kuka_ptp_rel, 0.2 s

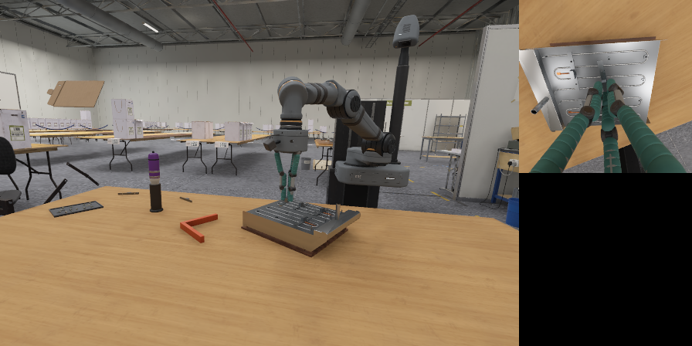R joints -10 53 54 42 -32 102 97, 573 -302 878, 0 1 -100, 15 -99 0, 10. Torso joints 640. Base. Camera 1293 -252 1086, -96 -19 -19, -19 98 2

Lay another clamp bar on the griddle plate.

PTP_REL {A1 3.39, A2 -3.79, A3 1.34, A4 -2.63, A5 -1.19, A6 2.26, A7 4.51}
GRIP(0.0)
